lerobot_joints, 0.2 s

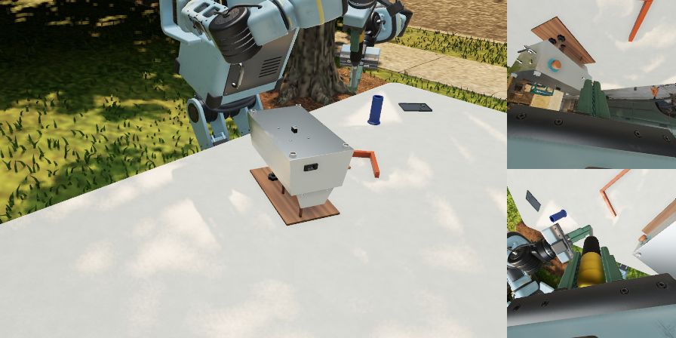R joints 107 22 -60 87 109 -100 51, 468 -34 380, -25 43 -87, 27 -83 -49, 31. L joints 89 49 -76 133 58 -54 -154, 419 53 231, 34 -64 -69, 87 49 -1, 2. Torso joints 451. Base. Camera 1072 -947 620, -63 59 -51, 67 74 1
{"right_j1.pos": 107.0, "right_j2.pos": 22.1, "right_j3.pos": -60.4, "right_j4.pos": 87.1, "right_j5.pos": 109.3, "right_j6.pos": -99.5, "right_j7.pos": 51.4, "right_grip.pos": 28, "left_j1.pos": 88.7, "left_j2.pos": 48.8, "left_j3.pos": -76.4, "left_j4.pos": 133.1, "left_j5.pos": 58.3, "left_j6.pos": -54.0, "left_j7.pos": -154.1, "left_grip.pos": 2, "t1.pos": 451.4, "forward.pos": 0.0, "left.pos": 0.0, "turn_left.pos": 0.0}

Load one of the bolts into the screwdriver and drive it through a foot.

{"right_j1.pos": 107.0, "right_j2.pos": 22.1, "right_j3.pos": -60.4, "right_j4.pos": 87.1, "right_j5.pos": 109.3, "right_j6.pos": -99.5, "right_j7.pos": 51.5, "right_grip.pos": 0, "left_j1.pos": 88.6, "left_j2.pos": 48.8, "left_j3.pos": -76.4, "left_j4.pos": 133.2, "left_j5.pos": 58.2, "left_j6.pos": -54.0, "left_j7.pos": -154.1, "left_grip.pos": 11, "t1.pos": 451.4, "forward.pos": 0.0, "left.pos": 0.1, "turn_left.pos": 0.0}
